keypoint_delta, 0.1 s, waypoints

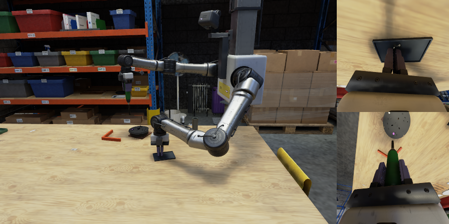R -266 265 1316, -2 100 -1, 56 0 -83, 30. L -58 559 1023, -1 99 -14, 100 0 -5, 6. Base. Camera 583, -1 31 95, 100 3 0

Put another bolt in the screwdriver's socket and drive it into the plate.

R501500500516500476483500525 L500507500504500500495500500 B500499500
